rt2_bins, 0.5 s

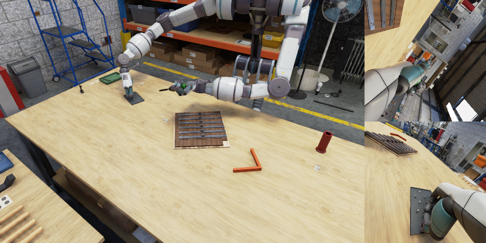R 509 -692 3, -3 6 -100, 83 55 1, 0, tips 24 46 133, 27 70 136, 9 54 93. L 625 -257 295, 43 -36 83, -89 -3 46, 0, tips 85 -116 98, 31 -59 99, 7 -53 92. Base. Camera 1591 313 844, -70 -39 -60, -47 88 -3

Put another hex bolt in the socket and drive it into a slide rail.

0 128 128 126 128 128 128 255 128 130 127 128 124 127 128 128 126 128 128 128 128 128 128 255 128 128 128 128 128 128 128 128 128 128 128 128
